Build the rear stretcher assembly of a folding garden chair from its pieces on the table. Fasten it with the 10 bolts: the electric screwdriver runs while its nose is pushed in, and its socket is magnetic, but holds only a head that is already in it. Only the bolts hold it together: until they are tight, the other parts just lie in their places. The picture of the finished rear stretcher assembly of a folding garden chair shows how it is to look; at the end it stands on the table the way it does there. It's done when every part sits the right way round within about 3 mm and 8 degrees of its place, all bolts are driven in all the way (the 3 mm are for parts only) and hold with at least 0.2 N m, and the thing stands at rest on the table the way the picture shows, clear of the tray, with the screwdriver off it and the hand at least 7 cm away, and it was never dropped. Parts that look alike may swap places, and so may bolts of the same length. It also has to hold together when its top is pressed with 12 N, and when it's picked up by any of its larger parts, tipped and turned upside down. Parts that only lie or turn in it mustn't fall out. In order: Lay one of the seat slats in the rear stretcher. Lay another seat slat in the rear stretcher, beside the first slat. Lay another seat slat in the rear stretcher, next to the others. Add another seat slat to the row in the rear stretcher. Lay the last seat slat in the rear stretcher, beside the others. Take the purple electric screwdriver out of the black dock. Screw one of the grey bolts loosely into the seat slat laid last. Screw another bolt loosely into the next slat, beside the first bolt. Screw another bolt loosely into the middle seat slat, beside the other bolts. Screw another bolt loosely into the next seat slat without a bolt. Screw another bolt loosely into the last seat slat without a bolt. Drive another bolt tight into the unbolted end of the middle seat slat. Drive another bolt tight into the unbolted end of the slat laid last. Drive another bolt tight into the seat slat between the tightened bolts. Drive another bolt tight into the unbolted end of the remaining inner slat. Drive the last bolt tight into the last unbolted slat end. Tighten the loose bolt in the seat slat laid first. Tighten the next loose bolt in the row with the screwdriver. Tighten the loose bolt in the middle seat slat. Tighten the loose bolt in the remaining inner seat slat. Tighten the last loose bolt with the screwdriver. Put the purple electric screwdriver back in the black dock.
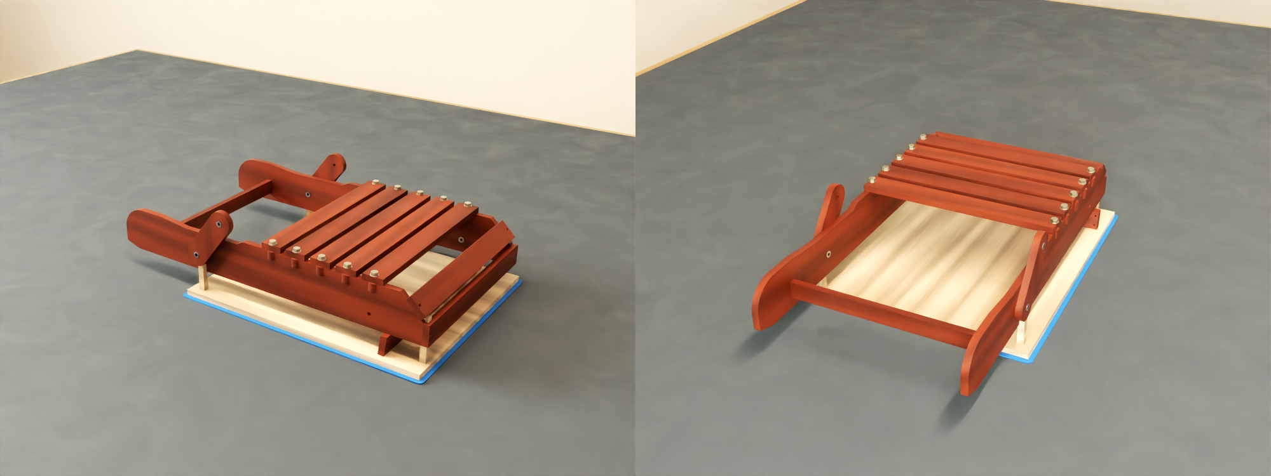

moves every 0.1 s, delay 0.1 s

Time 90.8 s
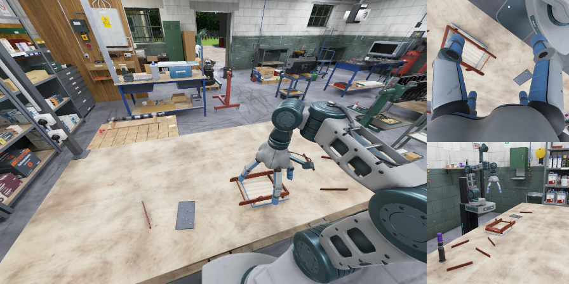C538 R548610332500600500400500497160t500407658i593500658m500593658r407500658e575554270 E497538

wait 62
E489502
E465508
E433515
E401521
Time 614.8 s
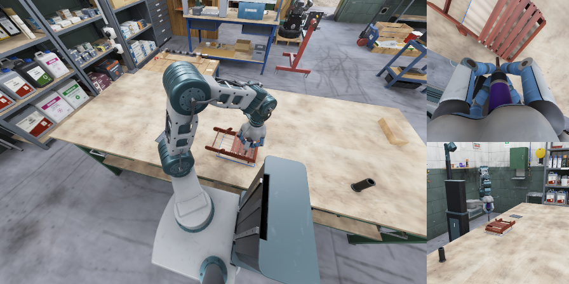C553 R543647351501600502588500452020t500481655i520500656m500520656r480500654e482550324 E425554

Rt501520489i459503467m504462472r536504473
Rt501520489i459503467m504462472r536504473
Rt501520489i459503467m504462472r536504473
Rt501520489i459503467m504462472r536504473
Rt501520489i459503467m504462472r536504473
Rt501520489i459503467m504462472r536504473
Rt501520489i459503467m504462472r536504473
Rt501520489i459503467m504462472r536504473
Rt501520489i459503468m504462472r536504473
Rt501520489i459503468m504462472r536504473
Rt501520489i459503467m504462472r536504473
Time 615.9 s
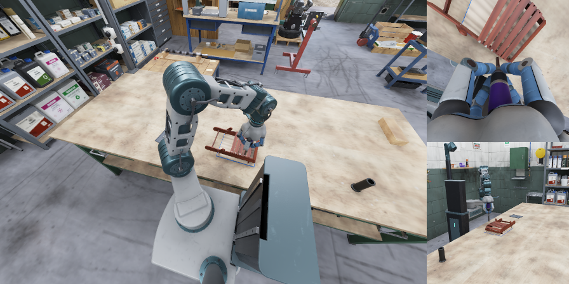C553 R543647351501600502588500452020t500481655i520500656m500520656r480500654e482550324 E425554

Rt501520489i459503467m504462472r536504473
Rt501520489i459503467m504462472r536504473
Rt501520489i459503468m504462472r536504473
Rt501520489i459503468m504462472r536504473
Rt501520489i459503467m504462472r536504473
Rt501520489i459503467m504462472r536504473
Rt501520489i459503467m504462471r536504473
Rt501520489i459503467m504462471r536504473
Rt501520489i459503467m504462471r536504473
Rt501520489i459503468m504462472r536504473
Rt501520489i459503468m504462472r536504473
Rt501520489i459503467m504462471r536504473
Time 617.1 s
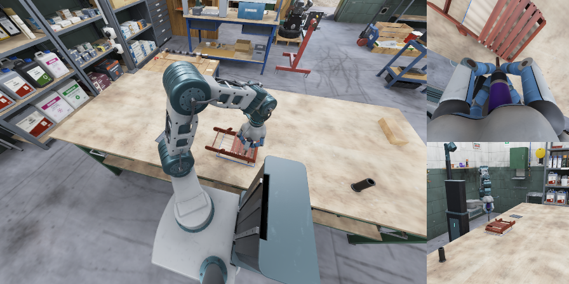C553 R543647351501600502588500452020t500481655i520500656m500520656r480500654e482550324 E425554

Rt501520489i459503467m504462471r536504473
R500500501t501520489i459503467m504462471r536504473
R500503503500500499500t501520489i459503467m504462471r536504473
R500505505t501520489i459503467m504462471r536504473
R500504504t501520489i459503467m504462471r536504473
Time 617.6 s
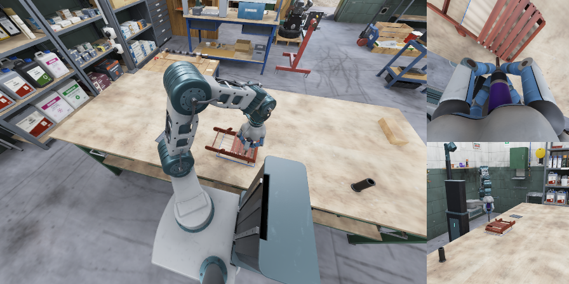C553 R543648352502600502588500452020t500481655i520500656m500520656r480500654e483551324 E425554

Rt501520489i459503467m504462471r536504473
R500500500t501520489i459503467m504462471r536504473
Rt501520489i459503467m504462471r536504473
Rt501520489i459503467m504462471r536504473
Rt501520489i459503467m504462471r536504473
Rt501520489i459503467m504462471r536504473
Rt501520489i459503467m504462471r536504473
Rt501520489i459503467m504462471r536504473
Rt501520489i459503467m504462471r536504473
Rt501520489i459503467m504462471r536504473
Rt501519489i459503467m504462471r536504473
Rt501519489i459503467m504461471r536504473
Rt501520489i459503467m504461471r536504473
Rt501520489i459503467m504462471r536504473
Rt501520489i459503467m504462471r536504473
Rt501520489i459503467m504461471r536504473
Rt501520489i459503467m504461471r536504473
Rt501520489i459503467m504461471r536504473
R500499499t501520489i459503467m504461471r536504473
Rt501520489i459503467m504461471r536504473
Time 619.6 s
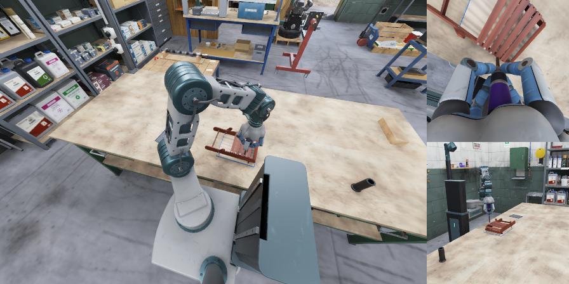C553 R543649353502600502588499452020t500481655i520500656m500519656r480500654e483551325 E425554

Rt501520489i459503467m504461471r536504473
Rt501519489i459503467m504461471r536504473
Rt501519489i459503467m504461471r536504473
Rt501520489i459503467m504461471r536504473
Rt501520489i459503467m504461471r536504473
Rt501520489i459503467m504461471r536504473
Rt501519489i459503467m504461471r536504473
Rt501519489i459503467m504461471r536504473
R500501500t501519489i459503467m504461471r536504473
R500503500t501520489i459503467m504461471r536504473
Rt501520489i459503467m504461471r536504473
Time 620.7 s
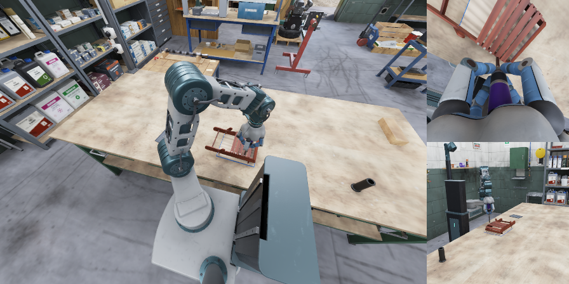C553 R543649352502600502588499452020t500480655i520500656m500519656r480500654e483551325 E425554

Rt501519489i459503467m504461471r536504473
Rt501519489i459503467m504461471r536504473
Rt501519489i459503467m504461471r536504473
Rt501519489i459503467m504461471r536504473
Rt501519489i459503467m504461471r536504473
Rt501519489i459503468m504461471r536504473
Rt501519489i459503468m504461471r536504473
Rt501519489i459503467m504461471r536504473
Rt501519489i459503467m504461471r536504473
Rt501519489i459503467m504461471r536504473
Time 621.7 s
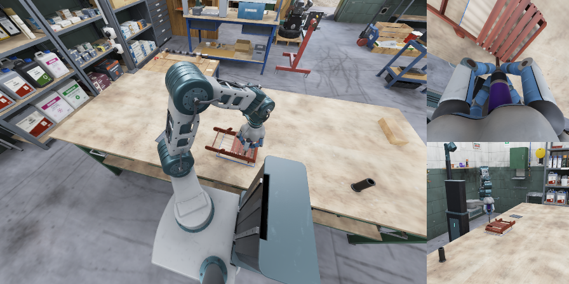C553 R543650352502600502588499452020t500480655i520500656m500519656r480500654e484551325 E425554

Rt501519490i459503468m504461471r536504474
Rt501519490i459503468m504461471r536504474
Rt501519490i459503468m504461471r536504474
Rt501520489i459503467m504461471r536504473
Rt501520489i459503467m504461471r536504473
Rt501519489i459503467m504461471r536504473
Rt501519490i459503468m504461471r536504474
Rt501519490i459503468m504461471r536504474
Rt501519490i459503468m504461471r536504474
Rt501520489i459503467m504461471r536504473
Rt501520489i459503467m504461471r536504473
Rt501520490i459503468m504461471r536504474
R500500500t501519490i459503468m504461471r536504474
R500501500t501519490i459503468m504461471r536504474
R499501500t501520489i459503467m504461471r536504473
R499501499t501520489i459503467m504461471r536504473
